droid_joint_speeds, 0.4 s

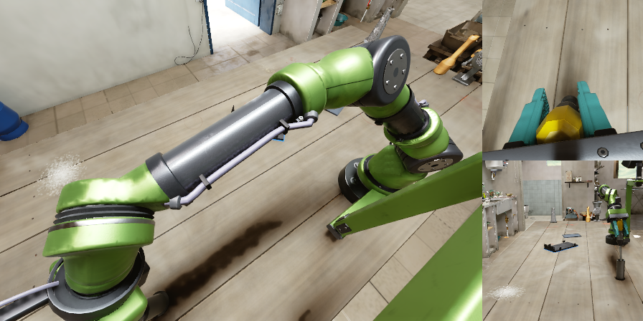R joints -55 51 49 57 -40 55 150, 80 663 226, -17 61 -77, 96 26 -1, 36. Camera 37 463 531, 43 -28 -85, -55 -84 0

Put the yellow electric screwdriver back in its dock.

[-0.24, 0.21, -0.18, -0.29, -0.10, 0.19, -0.06, 0.72]
